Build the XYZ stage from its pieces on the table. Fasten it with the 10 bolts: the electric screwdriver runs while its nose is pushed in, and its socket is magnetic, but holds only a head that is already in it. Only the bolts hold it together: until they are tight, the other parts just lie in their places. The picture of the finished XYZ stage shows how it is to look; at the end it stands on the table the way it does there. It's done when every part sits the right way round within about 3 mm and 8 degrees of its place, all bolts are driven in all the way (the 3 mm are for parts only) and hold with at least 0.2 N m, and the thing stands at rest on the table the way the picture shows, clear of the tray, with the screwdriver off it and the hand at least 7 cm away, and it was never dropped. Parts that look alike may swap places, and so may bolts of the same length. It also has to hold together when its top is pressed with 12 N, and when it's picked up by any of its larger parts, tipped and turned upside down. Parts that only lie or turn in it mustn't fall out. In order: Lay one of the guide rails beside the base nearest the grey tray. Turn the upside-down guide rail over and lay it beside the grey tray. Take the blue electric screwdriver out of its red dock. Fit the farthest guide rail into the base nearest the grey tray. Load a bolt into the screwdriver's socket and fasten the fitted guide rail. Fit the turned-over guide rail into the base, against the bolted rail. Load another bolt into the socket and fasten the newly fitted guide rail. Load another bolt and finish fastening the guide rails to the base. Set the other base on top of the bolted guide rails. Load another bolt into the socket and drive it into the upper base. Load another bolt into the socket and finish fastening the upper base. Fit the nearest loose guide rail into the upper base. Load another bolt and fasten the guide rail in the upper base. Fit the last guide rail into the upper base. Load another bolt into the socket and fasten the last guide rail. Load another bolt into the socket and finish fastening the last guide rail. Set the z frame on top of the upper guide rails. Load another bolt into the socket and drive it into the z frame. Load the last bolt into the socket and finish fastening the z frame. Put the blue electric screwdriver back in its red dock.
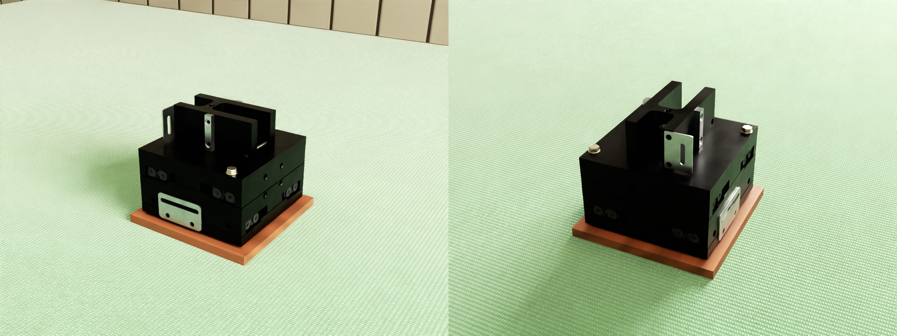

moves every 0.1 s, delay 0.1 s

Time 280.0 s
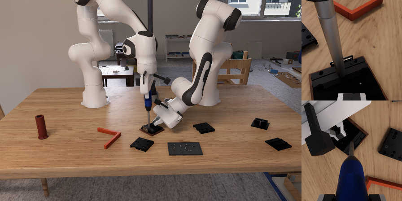C523 R497610527503600503487503401035e426498601 L503652534419548467463500593000e582520566

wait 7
R499506501
R499507501
R499507502
hold
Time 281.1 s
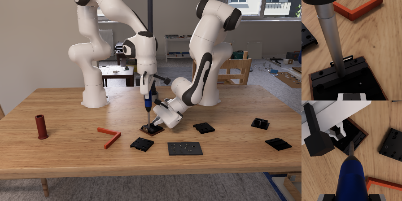C523 R497610527503600503487503401035e427498600 L503652534419548467463500593000e582520566

hold
R498507501
hold
hold
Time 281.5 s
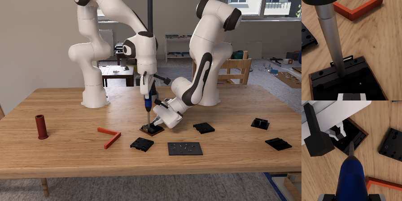C523 R497611527503600503487503401035e427498600 L503652534419548467463500593000e582520566

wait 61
R499506502
R499504502
R499503502
R499501502
R499501502
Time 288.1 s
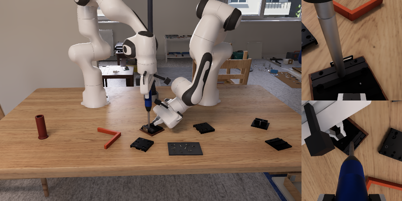C523 R497610527503600503487503401035e426498600 L503652534419548467463500593000e582520566

R499501501
hold
R499501501
hold
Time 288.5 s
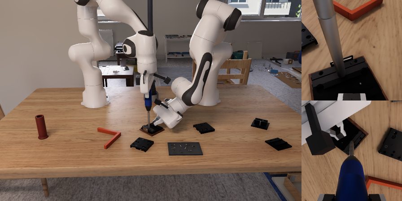C523 R497610527503600503487503401035e426498601 L503652534419548467463500593000e582520566

hold
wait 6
R499502501
R499504501
R499505501
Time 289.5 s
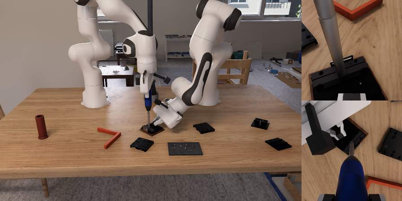C523 R497610527503600502487503401035e426498601 L503652534419548467463500593000e582520566

R499506501
hold
R499505501
R499506501
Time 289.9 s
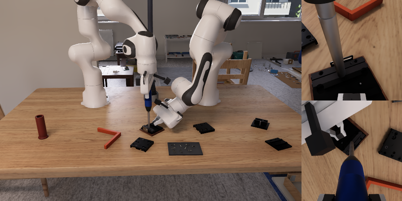C523 R497610527503600502488503401035e426498601 L503652534419548467463500593000e582520566

hold
hold
hold
hold
hold
hold
R499506501
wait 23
